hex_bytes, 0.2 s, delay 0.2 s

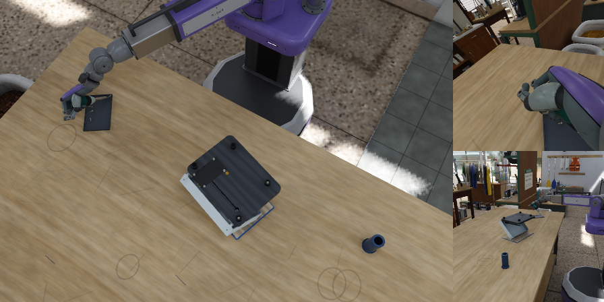R -533 1195 625, -1 60 -80, -97 19 15, 0, tips 36 64 103, 18 32 74, 6 29 74, -8 26 68, -19 28 69. Base. Camera 1300, -2 92 39, 100 2 0

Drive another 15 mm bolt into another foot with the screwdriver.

7928D58C37396BA902FFF800800800800800800800800800800800800800800800800800800
